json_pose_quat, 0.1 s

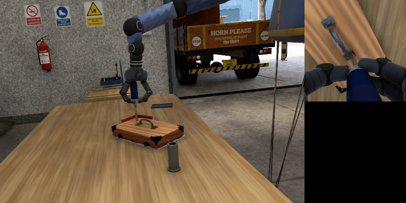R 832 70 928, 9 3 -100, 93 35 10, 15, tips 0 -19 157, 15 13 159, -15 22 160. Base. Camera 542 1303 1222, 16 -96 -23, -99 -15 -8
{"arm": {"position": [0.832, 0.070, 0.928], "rotation": [0.029, 0.569, 0.821, 0.039], "gripper": 0.015, "thumb": [0.000, -0.019, 0.157], "index": [0.015, 0.013, 0.159], "middle": [-0.015, 0.022, 0.160]}, "base": [0.000, 0.000, 0.000]}

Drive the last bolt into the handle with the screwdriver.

{"arm": {"position": [0.832, 0.069, 0.927], "gripper": 0.000, "thumb": [0.000, -0.007, 0.150], "index": [0.015, 0.007, 0.155], "middle": [-0.015, 0.003, 0.151]}}
